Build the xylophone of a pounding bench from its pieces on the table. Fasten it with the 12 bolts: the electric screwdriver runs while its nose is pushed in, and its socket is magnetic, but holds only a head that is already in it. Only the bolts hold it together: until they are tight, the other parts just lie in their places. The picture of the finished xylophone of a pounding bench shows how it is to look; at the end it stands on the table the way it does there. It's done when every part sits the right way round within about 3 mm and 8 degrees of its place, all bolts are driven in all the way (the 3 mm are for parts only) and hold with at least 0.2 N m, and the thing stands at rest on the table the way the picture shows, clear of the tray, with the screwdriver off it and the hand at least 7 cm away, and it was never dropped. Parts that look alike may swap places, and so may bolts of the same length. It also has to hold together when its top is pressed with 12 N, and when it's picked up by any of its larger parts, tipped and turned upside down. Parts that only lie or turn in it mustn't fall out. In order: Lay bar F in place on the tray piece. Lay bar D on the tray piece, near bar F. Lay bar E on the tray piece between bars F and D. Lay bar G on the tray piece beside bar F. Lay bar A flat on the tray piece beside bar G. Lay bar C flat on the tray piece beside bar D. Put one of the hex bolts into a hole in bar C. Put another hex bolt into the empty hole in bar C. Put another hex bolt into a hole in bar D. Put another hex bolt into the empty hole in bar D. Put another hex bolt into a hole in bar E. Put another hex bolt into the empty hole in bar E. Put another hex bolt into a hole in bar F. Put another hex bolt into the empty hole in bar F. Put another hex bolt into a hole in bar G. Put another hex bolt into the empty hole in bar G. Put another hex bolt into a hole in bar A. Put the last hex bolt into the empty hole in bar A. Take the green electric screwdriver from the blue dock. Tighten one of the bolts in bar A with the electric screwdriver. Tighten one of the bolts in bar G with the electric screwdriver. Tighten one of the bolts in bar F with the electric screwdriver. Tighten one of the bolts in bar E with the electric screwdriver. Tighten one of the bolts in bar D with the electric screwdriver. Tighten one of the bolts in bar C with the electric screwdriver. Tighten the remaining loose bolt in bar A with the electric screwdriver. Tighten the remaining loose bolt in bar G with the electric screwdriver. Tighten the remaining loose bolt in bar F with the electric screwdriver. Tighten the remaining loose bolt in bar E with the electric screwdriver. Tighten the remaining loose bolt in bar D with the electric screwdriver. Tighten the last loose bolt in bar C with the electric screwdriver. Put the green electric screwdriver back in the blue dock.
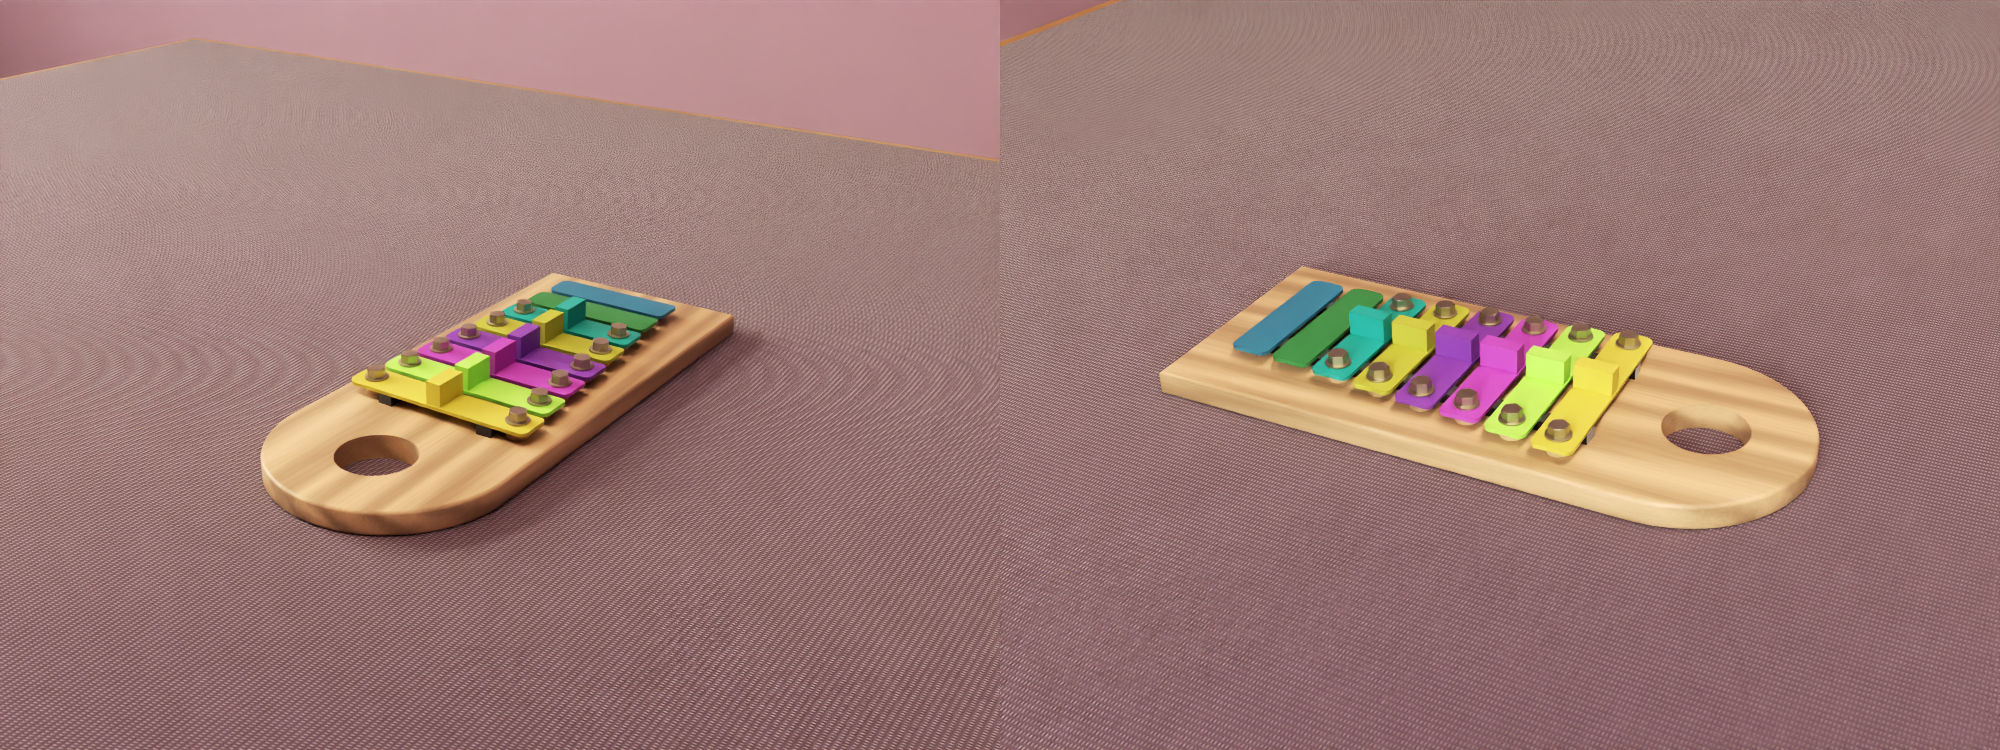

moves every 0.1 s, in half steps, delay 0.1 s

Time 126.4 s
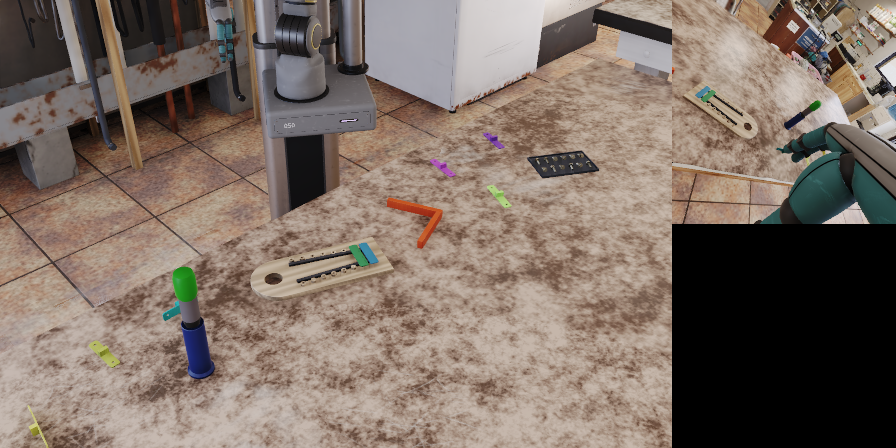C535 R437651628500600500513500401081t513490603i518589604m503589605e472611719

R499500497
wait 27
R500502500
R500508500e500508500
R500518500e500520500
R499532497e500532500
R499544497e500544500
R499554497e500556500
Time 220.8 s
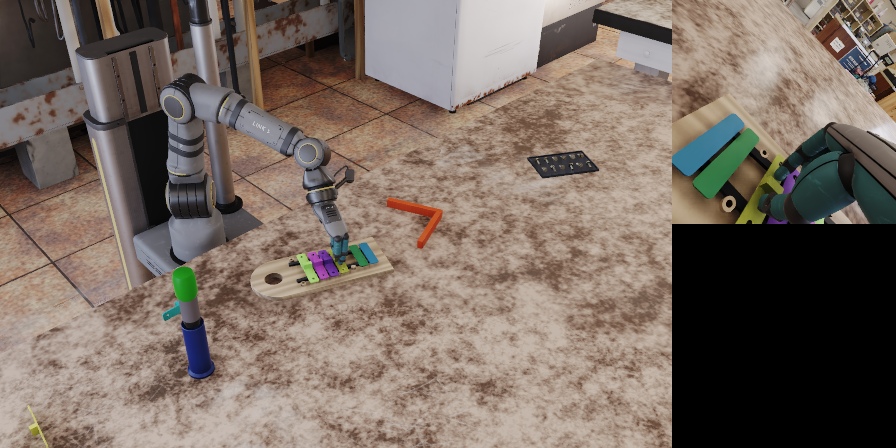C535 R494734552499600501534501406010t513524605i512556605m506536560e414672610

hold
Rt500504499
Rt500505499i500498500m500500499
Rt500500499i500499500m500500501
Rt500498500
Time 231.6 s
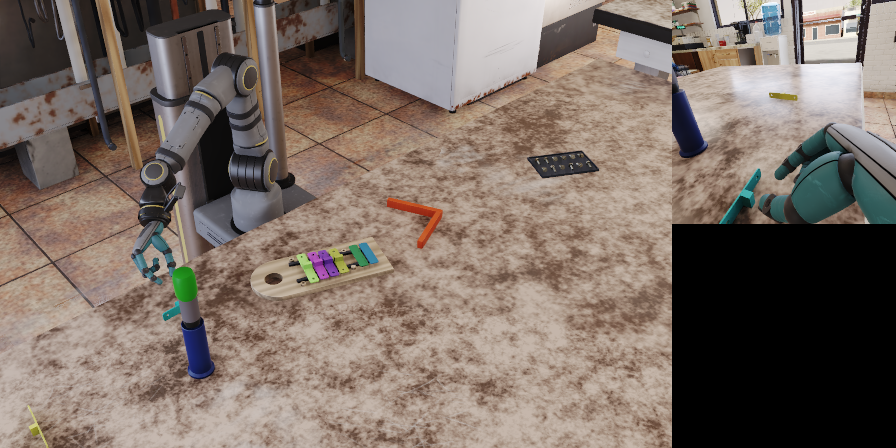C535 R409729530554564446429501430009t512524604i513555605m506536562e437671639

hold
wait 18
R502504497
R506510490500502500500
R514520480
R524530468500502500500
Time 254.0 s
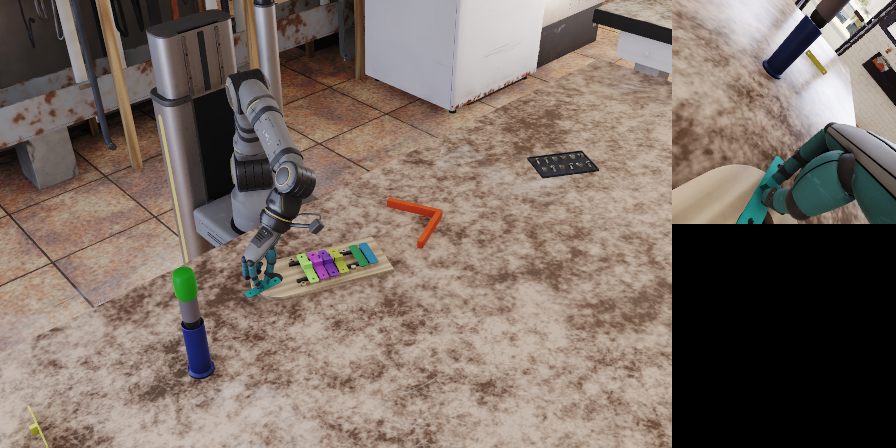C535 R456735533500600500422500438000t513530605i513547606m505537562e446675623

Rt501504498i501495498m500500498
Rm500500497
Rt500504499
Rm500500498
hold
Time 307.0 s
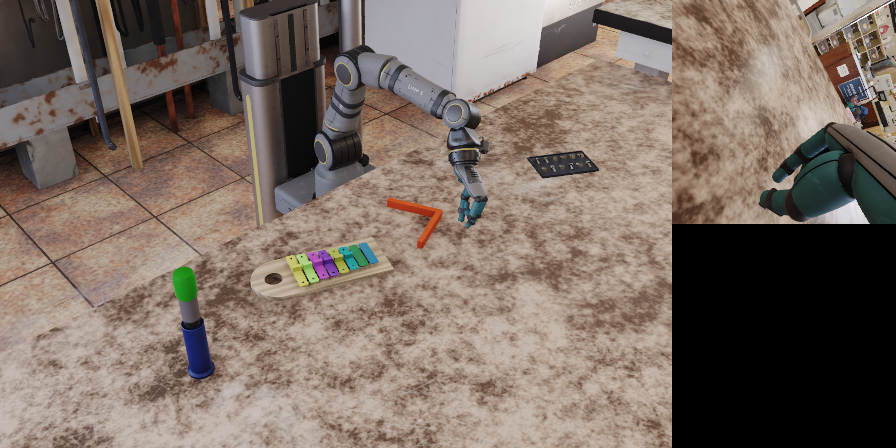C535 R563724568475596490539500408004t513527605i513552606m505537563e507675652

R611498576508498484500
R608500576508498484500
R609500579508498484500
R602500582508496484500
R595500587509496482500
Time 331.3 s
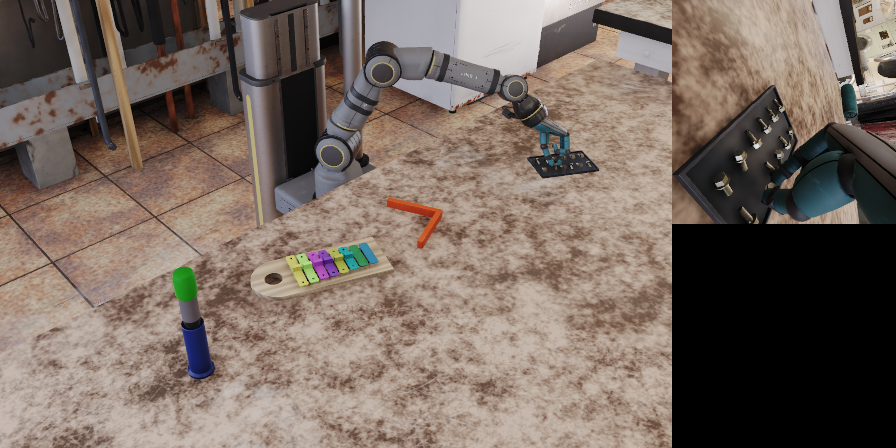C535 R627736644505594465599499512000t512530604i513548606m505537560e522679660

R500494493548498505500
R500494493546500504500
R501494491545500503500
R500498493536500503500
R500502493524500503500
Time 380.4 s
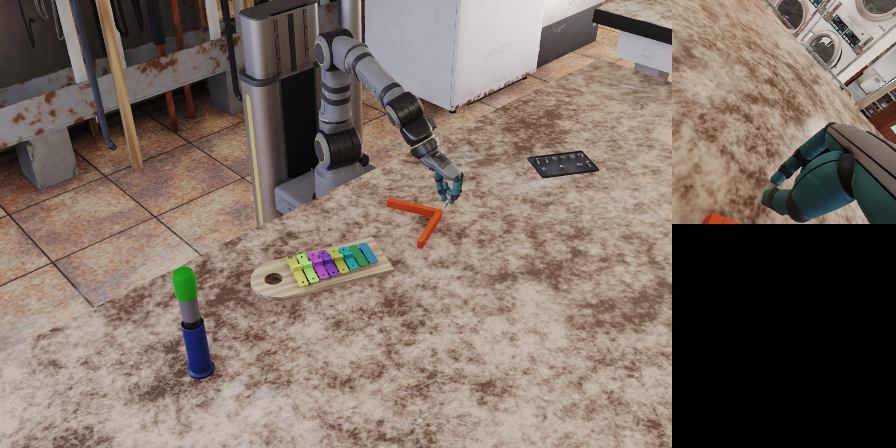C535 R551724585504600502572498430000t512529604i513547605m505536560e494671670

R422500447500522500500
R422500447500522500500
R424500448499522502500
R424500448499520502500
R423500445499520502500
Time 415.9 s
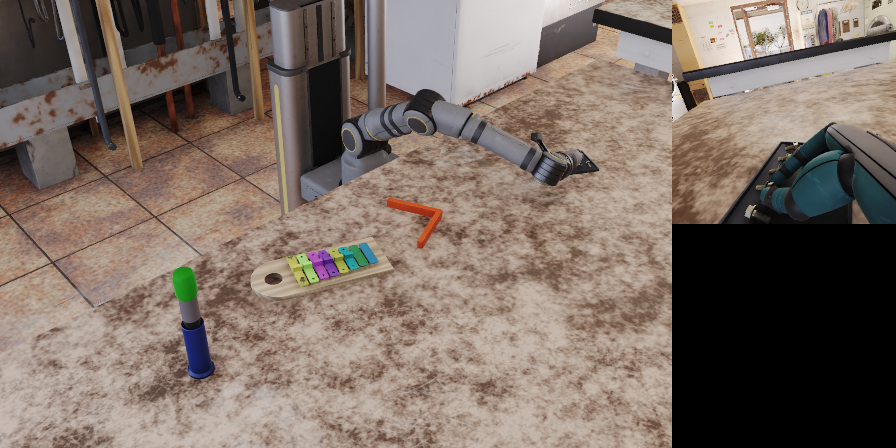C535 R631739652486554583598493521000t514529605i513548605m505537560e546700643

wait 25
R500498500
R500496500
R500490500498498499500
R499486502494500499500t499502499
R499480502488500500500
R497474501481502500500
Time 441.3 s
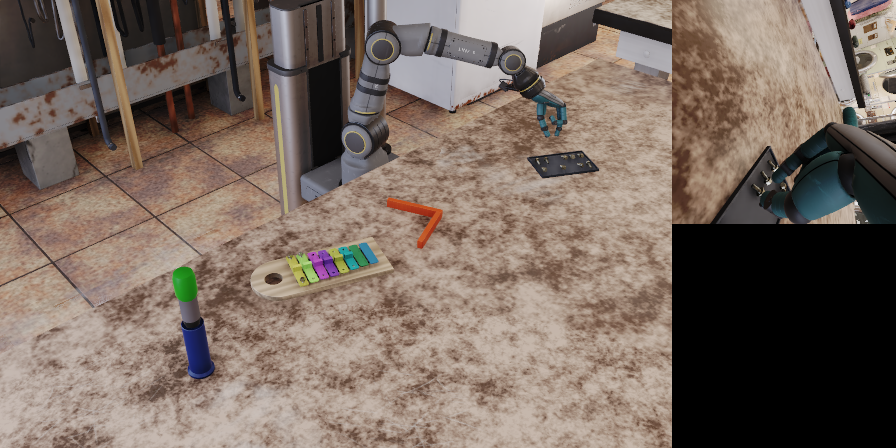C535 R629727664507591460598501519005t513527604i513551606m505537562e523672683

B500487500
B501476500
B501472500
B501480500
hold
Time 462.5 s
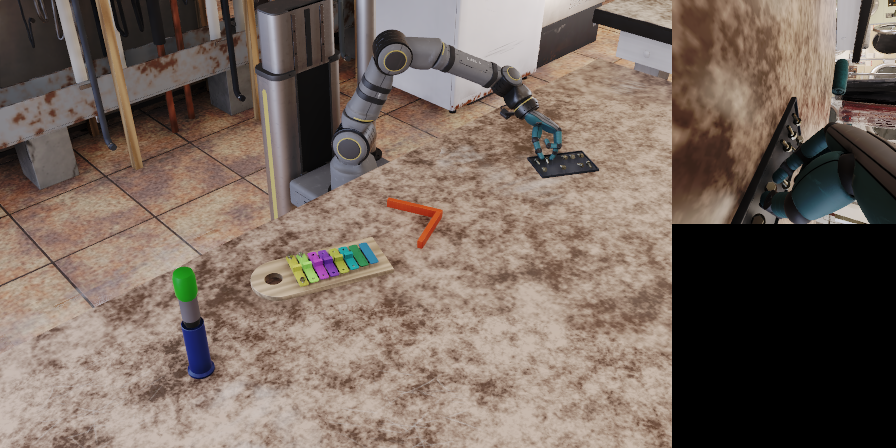C535 R625738655494574433600500492005t513527604i513551605m505537563e527676675

R504498498502508501500
R507496497500518500500
R507496497500518500500
hold
R498500499500506500500
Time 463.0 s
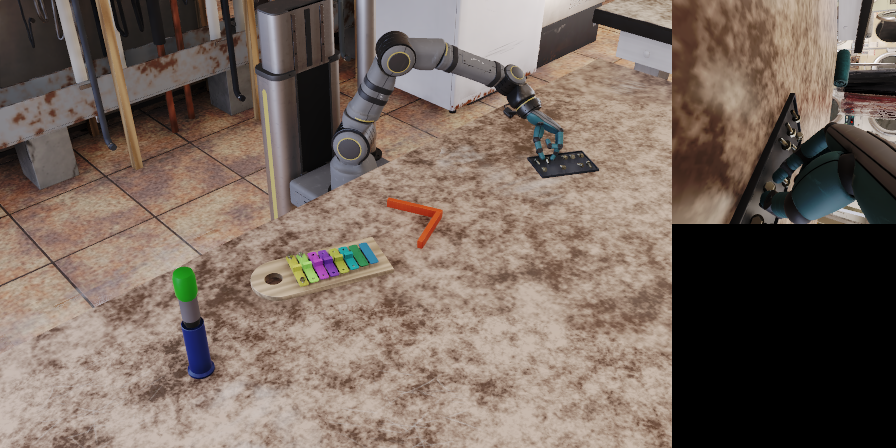C535 R625738654489575434599500484005t513527604i513551605m505537563e531677675

R497502501
hold
hold
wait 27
R498498499499500497500
R497500498497500486500
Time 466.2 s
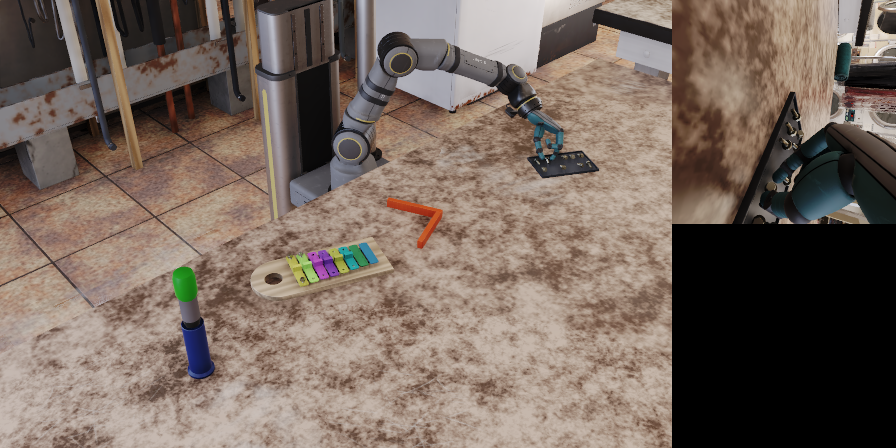C535 R625738655488575434598501482005t513527604i513551605m505537563e531677675

R496500500495500474500
R496500500495498474500
hold
hold
hold
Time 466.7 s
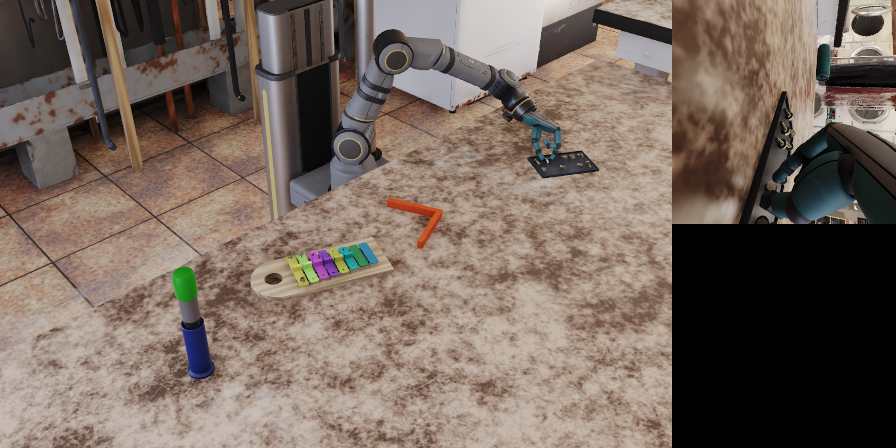C535 R625738655498574432598487483005t512527604i513551605m505537563e528676676

R499500497501500498500
Rt500502500i500498500
Rt501505500i501495500
hold
Rt501502500i500497500
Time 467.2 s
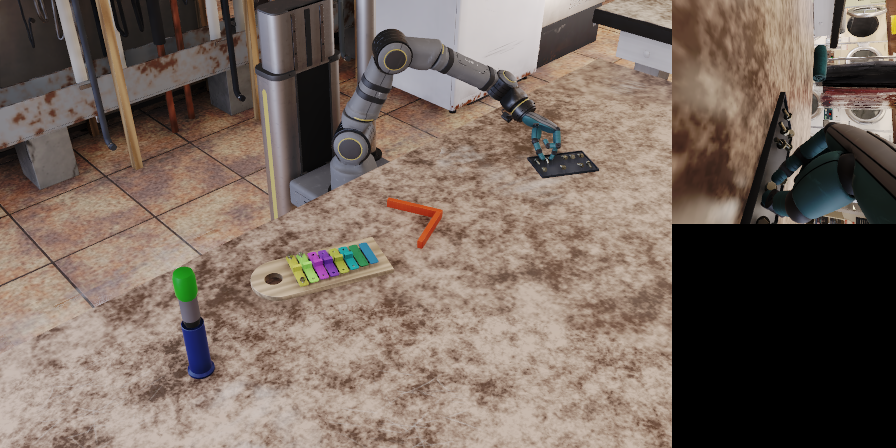C535 R625738655499574433598486483001t512529605i514549606m505537563e527676676

Ri500498499m500500499
hold
Ri500499499m500500498
hold
hold
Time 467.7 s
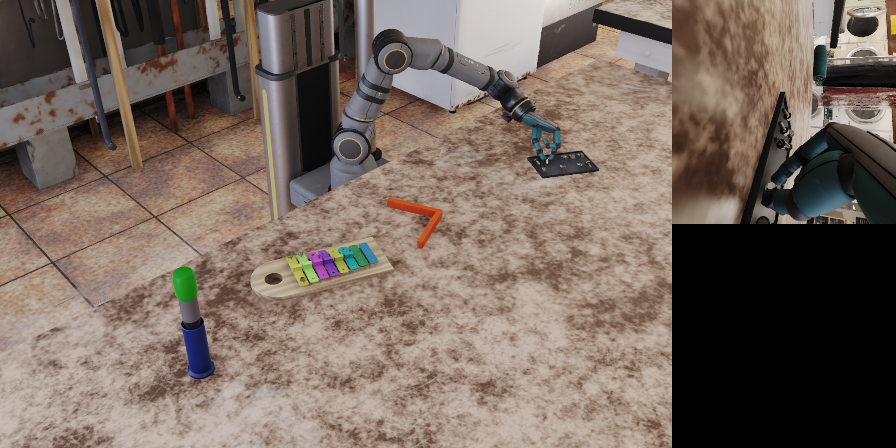C535 R625738655499574433598486483001t512529605i513548605m505537561e527676676

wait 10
Rt501501499
hold
hold
hold
hold
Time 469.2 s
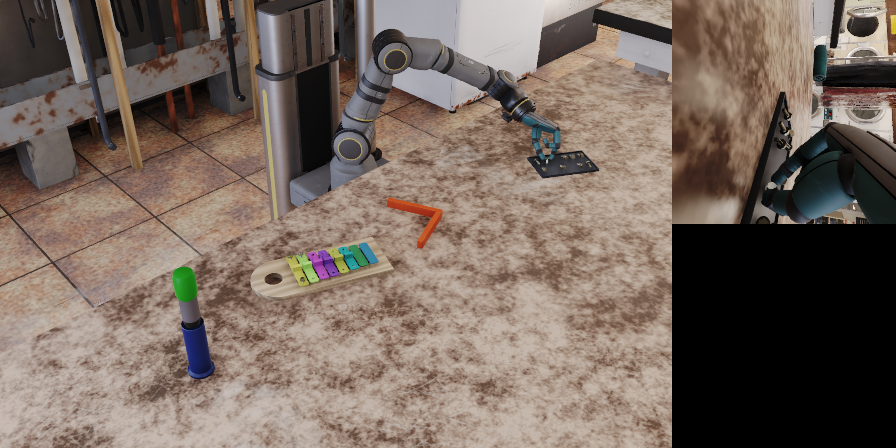C535 R625738655499574433598486483001t512529604i513548605m505537561e527676676

hold
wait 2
Rt500501500
hold
hold
R498496499502500501500
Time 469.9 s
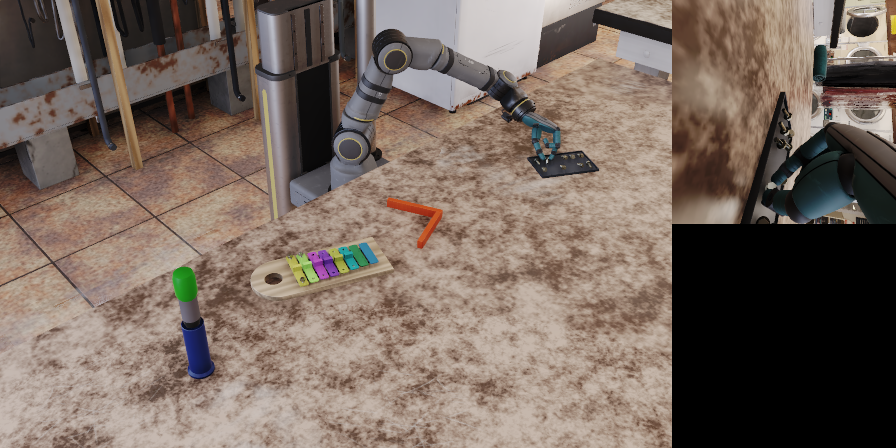C535 R625738655499574433598486483001t512529604i513548605m505537561e527676676

R499494497506500501500
R500490496517498503500
R500488493527496505500
R500488493537496508500
R500488493543496507500
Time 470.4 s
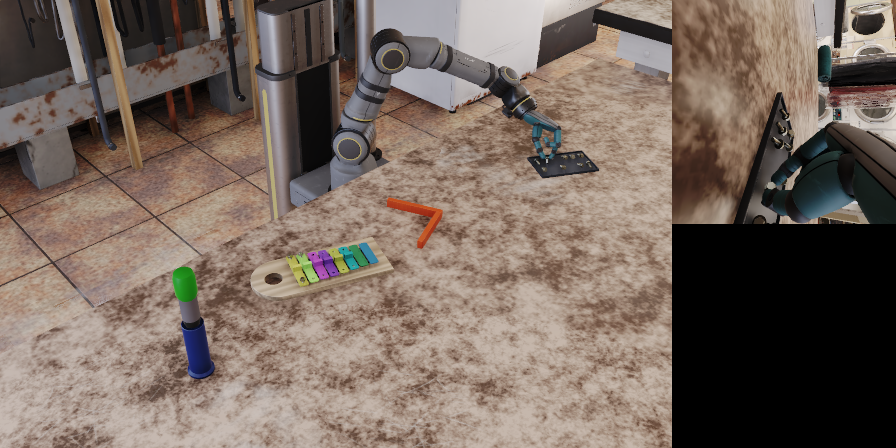C535 R625737654498580440598490483001t512529604i513548605m505537561e526675676

R501488491547496507500
R501488491546496504500
R501490491548496501500
R501492491549498496500
R501492491548500494500
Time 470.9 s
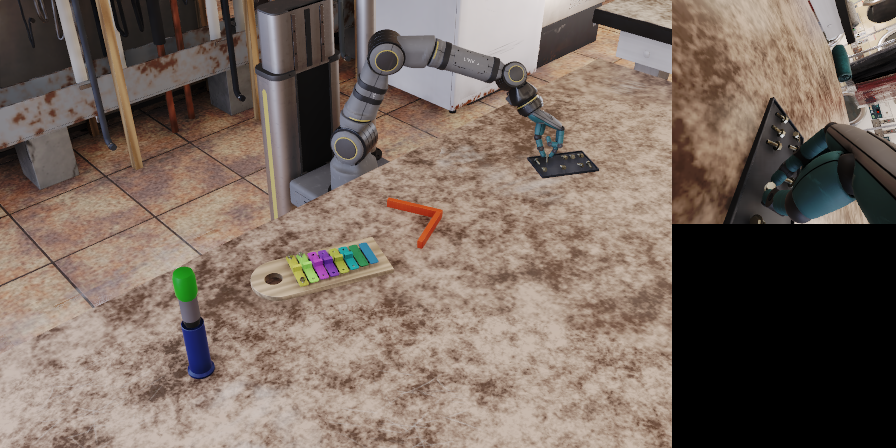C535 R625736654496595468599499484001t512529604i513548605m505537561e524675673

R498494492547500491500
R498494492547500491500
R498494492547500491500
R501496491544500493500
R500498493536500494500
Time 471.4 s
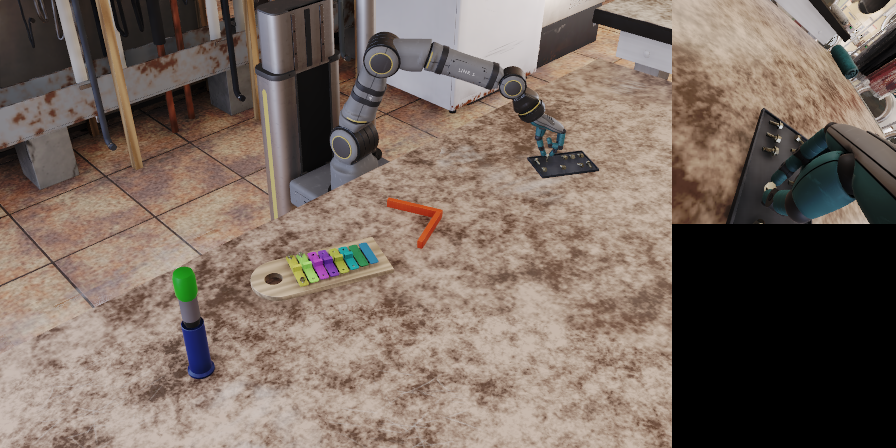C535 R625735654501600501599499484001t512529604i513548605m505537561e522674669

R500502493524500496500
R499504495514500497500
R499506495
hold
hold
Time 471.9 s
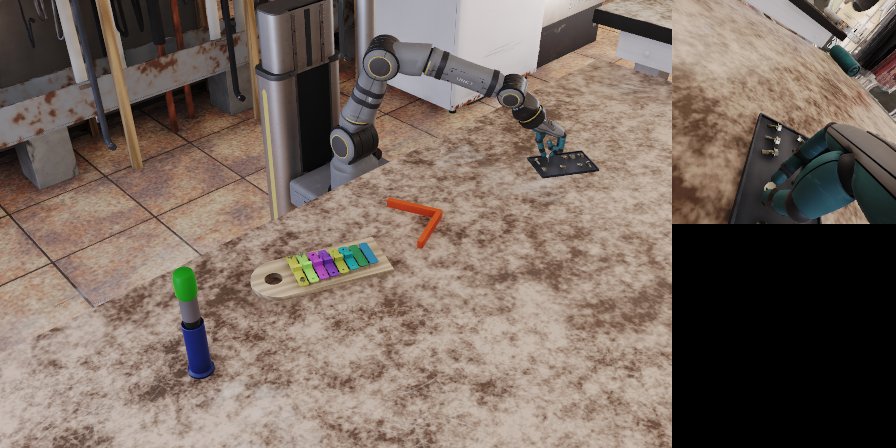C535 R625736653504599514599499483001t512529604i513548605m505537561e522675666

R499502497
hold
hold
hold
hold
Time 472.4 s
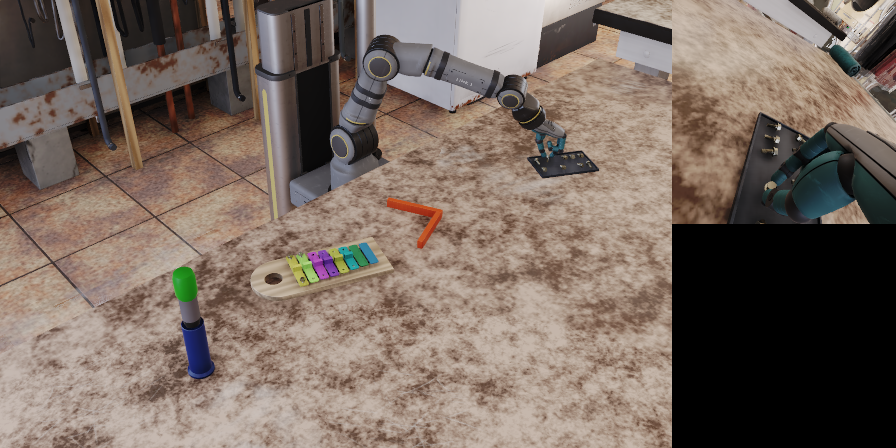C535 R625736653504599514599499483001t512529604i513548605m505537561e522675665

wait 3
R498502499
hold
hold
R498502499
hold
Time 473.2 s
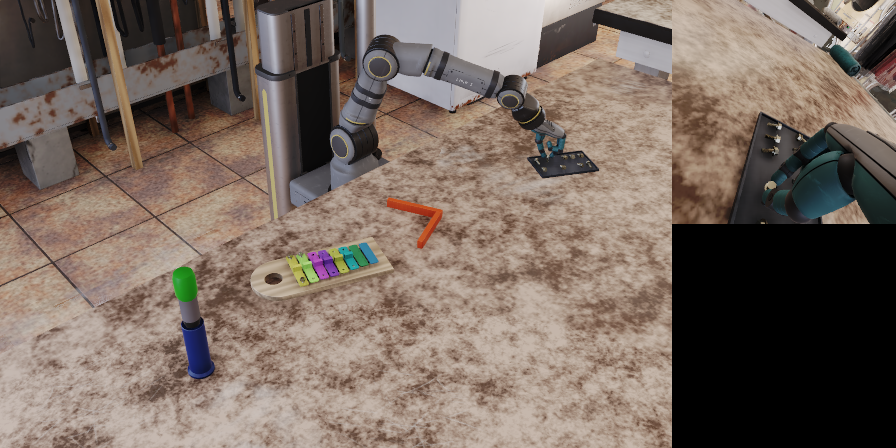C535 R625736653504599515599499483001t512529604i513548605m505537561e522675665

hold
hold
hold
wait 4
R500500500495500501500
R499500502489500503500
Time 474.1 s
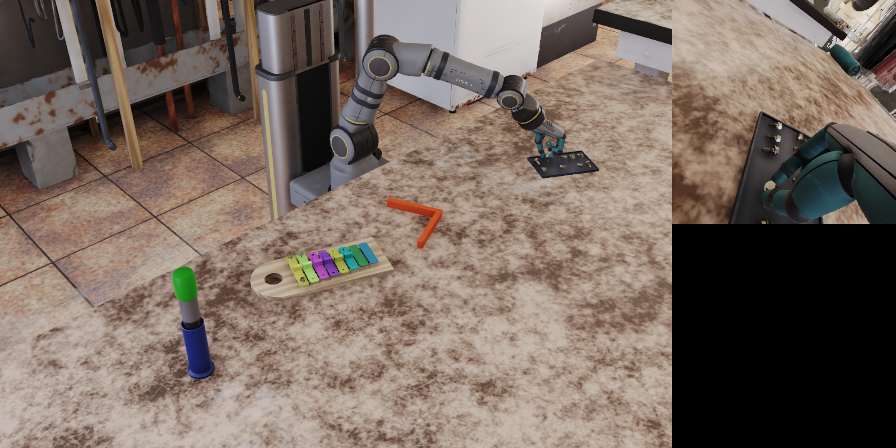C535 R625736653504599514599499483001t512529604i513549605m505537561e522675666

R501500503479500504500
R501500505469500505500
R502498508461500507500
R502498508456500507500i500499500
R503498507454500507500
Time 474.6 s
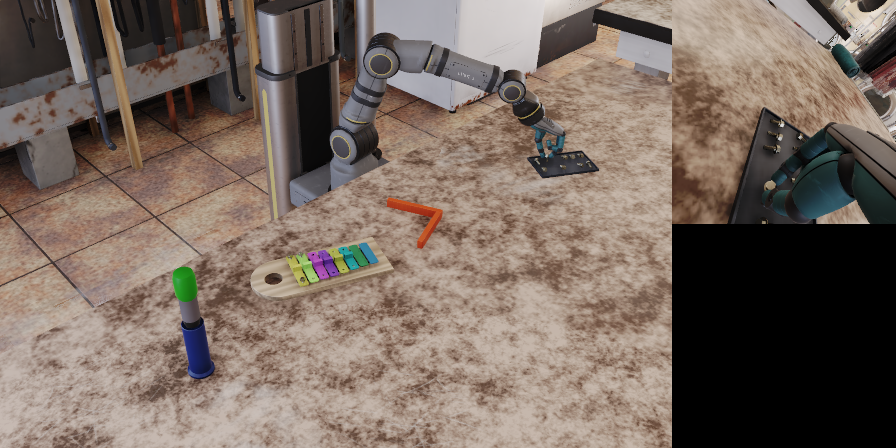C535 R625736654500600496599500484002t512528604i513549605m505537561e522674669

R501498505454500507500
R501498505455500506500
R501502505456500504500
R500504507456502499500
R499508506455502497500
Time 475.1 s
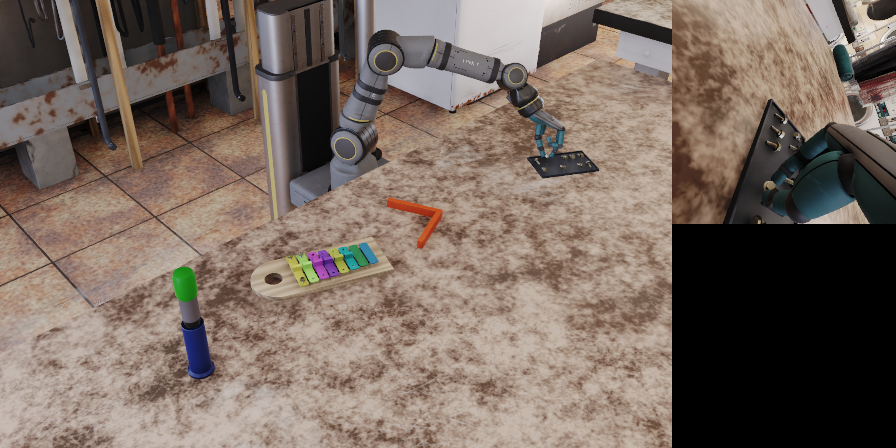C535 R625736654496595468599499484001t512529604i513549605m505537561e524675673

R499510506455504494500i500499500
R500512504454504491500
R501496498511498502500
hold
Rt501501500
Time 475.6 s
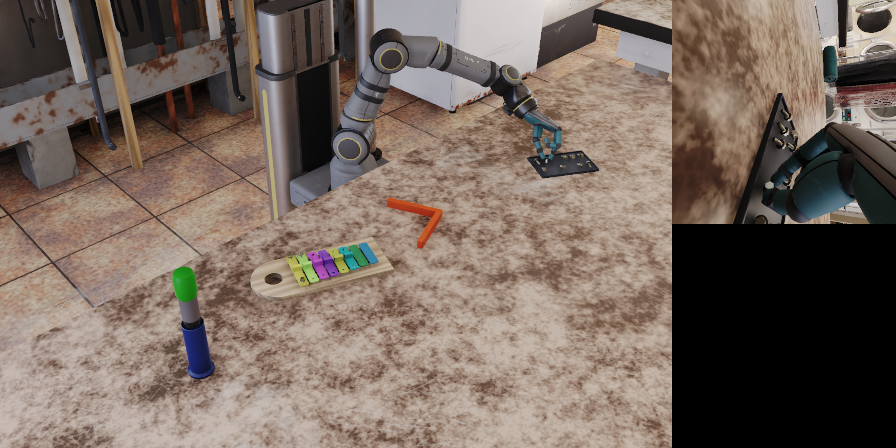C535 R625738654496586448598495483000t512530604i513548605m505537560e525675675

hold
R498496499503500499500
R499498497t500501500i500499500
hold
Rt500498500i500503500m500500501
Rt500495500i499506500m500500502
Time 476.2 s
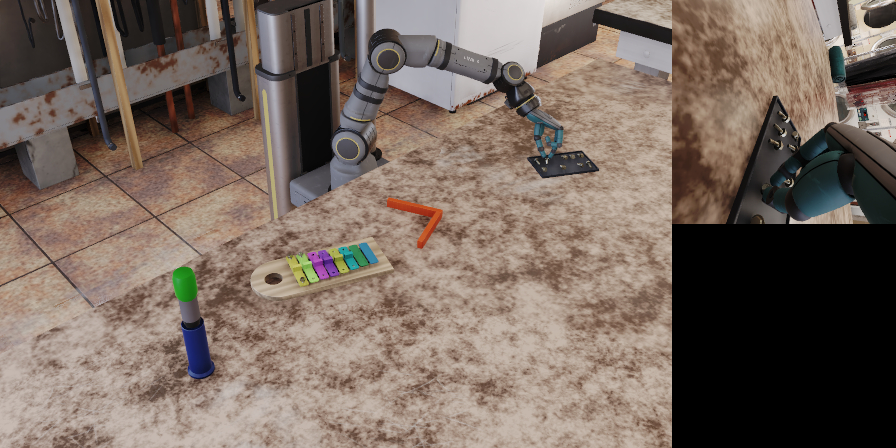C535 R625737654496589455599496484000t513531604i514547605m505537560e524675674

Rt500494500i499507500
hold
Ri500502500
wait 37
R498498499
R498494499
R498488499
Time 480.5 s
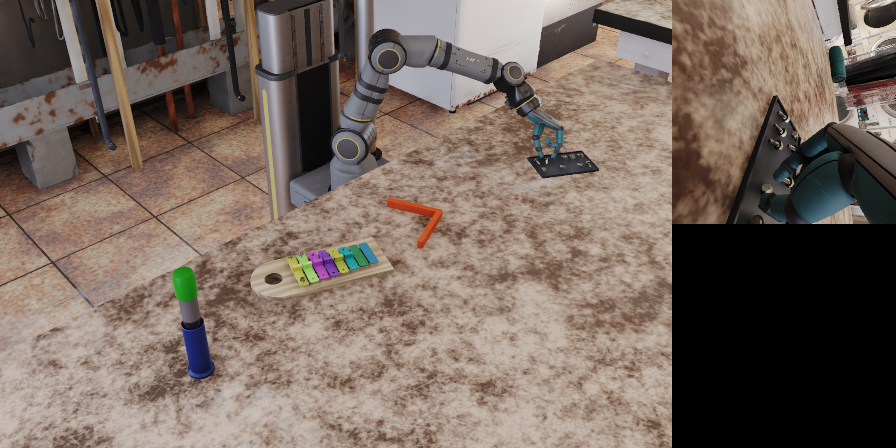C535 R625737654496589455599496484007t513525604i513553605m505537562e524675674

R498478499500498500500
R496472500500494500500t500502500i500498500
R491468499502488501500t500503500i500496499
R484468500503480502500t501511497i502489496m500500498
R477476500505472503500t502518494i503482493m500500497
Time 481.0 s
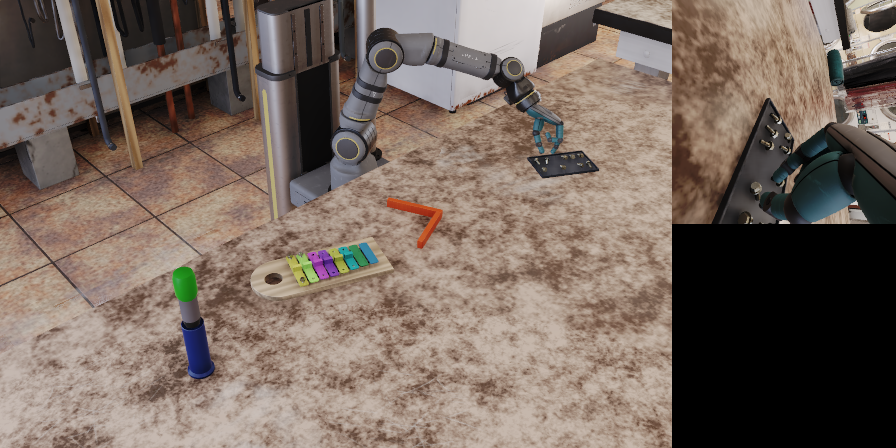C535 R624732655497589455599497488004t513527604i513550605m506537562e521674675

R471482501505466503500
R468486502505462503500t501509496i502493497m500500497
R468488502505460503500t499492502i498509503m500500502
R471488501505462503500i498509503
R474490501505466503500i498508503m500500503
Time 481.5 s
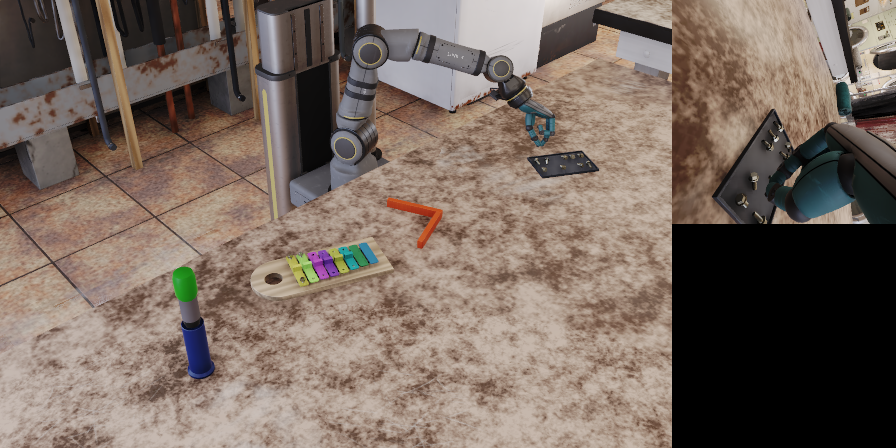C535 R619729655506591459599499512000t513532603i514546604m506537560e512672677

R479492499503474502500t500497501i499503501
R487494499502480501500t500499501
hold
hold
R498498499
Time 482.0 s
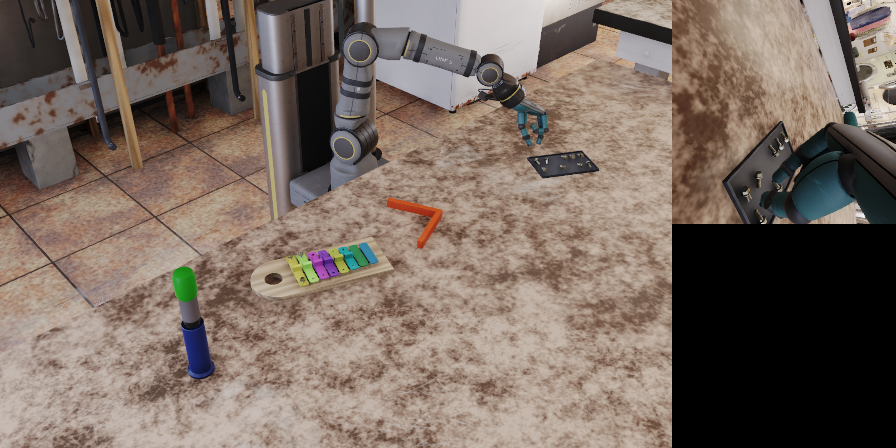C535 R616728656512592462596499528005t513527605i513551605m506537562e510671678

hold
hold
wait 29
R501502498500502500500
R504506498495506501500
R508510498487514502500
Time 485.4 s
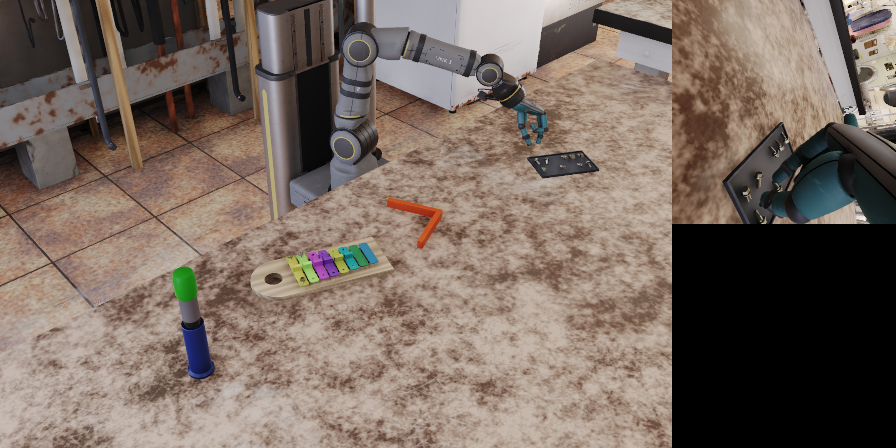C535 R615728656511592461596500527004t513527605i513551605m506537562e510671678

R516514500478522501500
R522518502472528500500
R527520502467530501500
R529522501467532501500
R531520500464532502500
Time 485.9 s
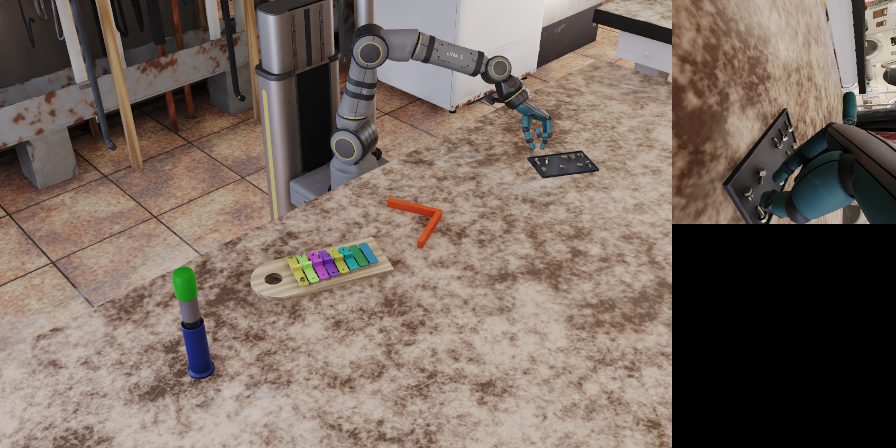C535 R619732655500583444599506509004t513527605i513551605m506537562e517672676

R531520500466532503500
R529520499467530504500
R525522501472526504500
R516524500479518504500
R509524501
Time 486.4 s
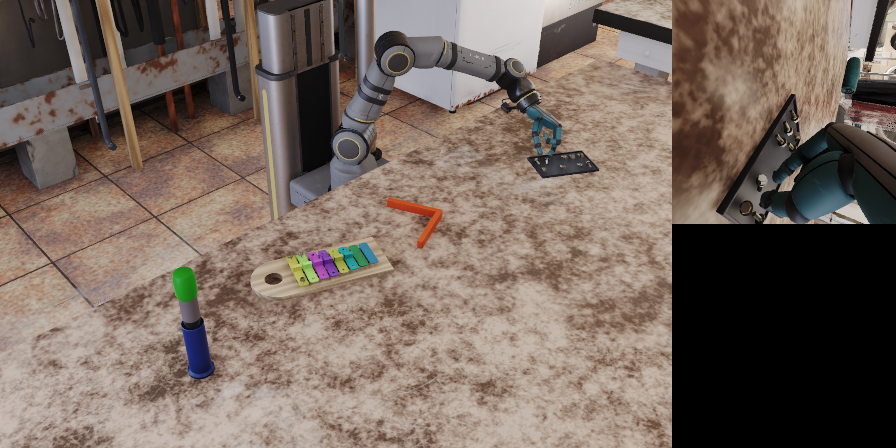C535 R624735655486570430599509489004t513527605i513551605m506537562e529676675

R504518498495504501500
R501514498
hold
hold
hold
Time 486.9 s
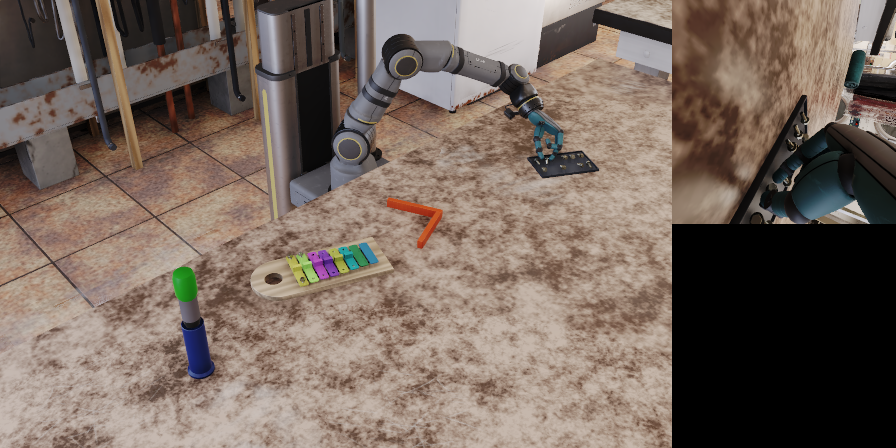C535 R625739655483567428599509485004t513527605i513551605m506537562e534678675

hold
hold
hold
hold
hold
hold
Ri500501500
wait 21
R499500497499500495500
R498498499498500485500
R498498499497500482500
hold
R499498495
